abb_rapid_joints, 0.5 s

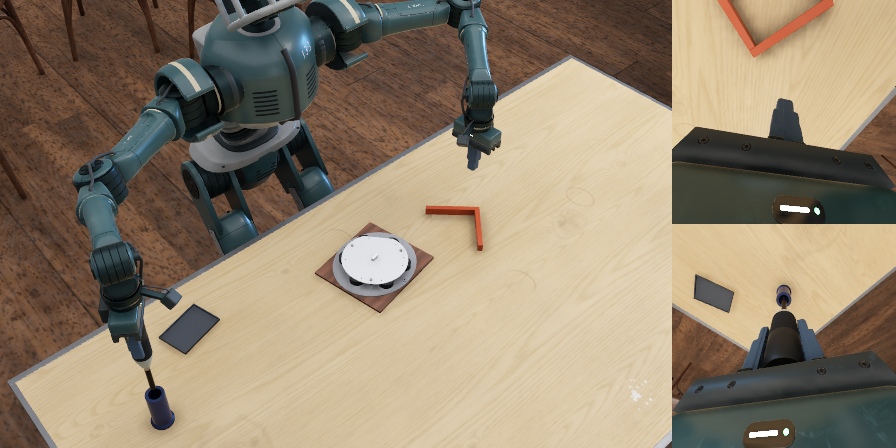R joints 99 64 -80 48 -99 106 -72, 472 -602 260, 0 0 -100, 82 -57 0, 37. L joints 90 71 -100 111 -94 80 -44, 409 339 99, 0 0 -100, -100 -9 0, 0. Torso joints 346. Base. Camera 1393 -872 1432, -55 44 -71, 64 77 -2
T_ROB_R: MoveAbsJ [98.8,64.2,-79.6,48.4,-99.4,106.3,-71.8], vmax, fine, tool0;
T_ROB_R: g_MoveTo 37.4;
T_ROB_L: MoveAbsJ [90.3,71.0,-100.4,110.8,-93.5,80.4,-44.5], vmax, fine, tool0;
T_ROB_L: g_MoveTo 0.0;
Set_torso [345.7];
Set_base [0.0,0.0,0.0];

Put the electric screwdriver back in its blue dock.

T_ROB_R: MoveAbsJ [92.1,66.9,-79.6,52.7,-96.7,100.3,-69.8], vmax, fine, tool0;
T_ROB_R: g_MoveTo 27.3;
T_ROB_L: MoveAbsJ [90.3,71.1,-100.4,110.9,-93.5,80.4,-44.5], vmax, fine, tool0;
Set_base [0.0,0.2,0.0];
